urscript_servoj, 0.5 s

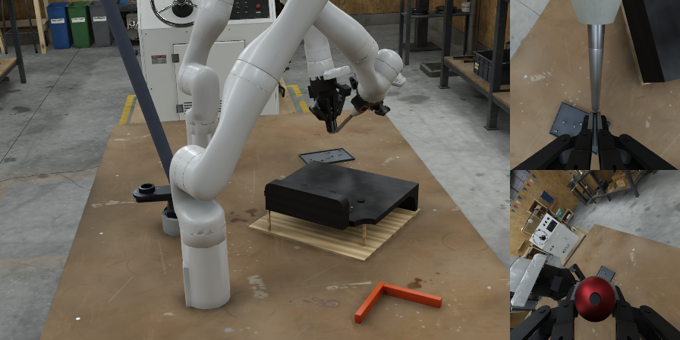R joints 31 39 0 96 -93 44 -104, 506 194 245, 9 87 -48, 60 -43 -68, 37. L joints -35 23 -36 123 7 30 51, 432 316 138, 15 -16 -98, -82 -57 -4, 2. Camera 100 -1606 814, 5 92 -38, 100 -7 -4
servoj([0.5438, 0.6805, -0.0014, 1.6704, -1.6202, 0.7733, -1.8195]) # right
rq_move(144) # right
servoj([-0.6057, 0.3940, -0.6341, 2.1384, 0.1283, 0.5295, 0.8842]) # left
rq_move(248) # left

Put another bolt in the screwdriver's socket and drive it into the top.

servoj([0.5426, 0.6795, -0.0018, 1.6707, -1.6201, 0.7753, -1.8204]) # right
rq_move(173) # right
servoj([-0.5806, 0.3699, -0.6182, 2.1627, 0.1327, 0.4969, 0.8436]) # left
rq_move(252) # left
